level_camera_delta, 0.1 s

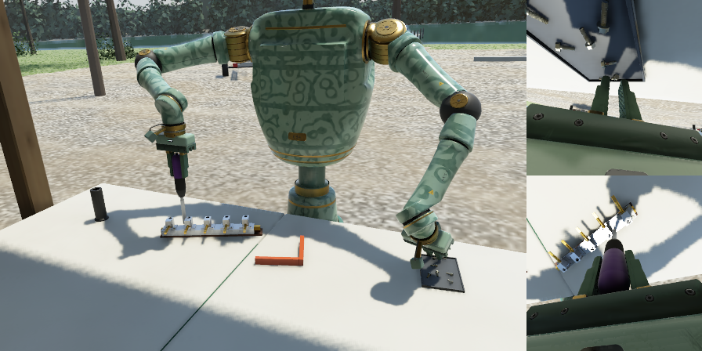R -273 412 1144, -1 100 -1, -90 0 43, 32. L 436 594 934, 47 76 45, -69 0 72, 15. Base. Camera 618, -1 35 94, 100 4 0

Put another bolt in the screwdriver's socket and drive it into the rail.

R500503501500500500468 L500504500500500500500 B500500500
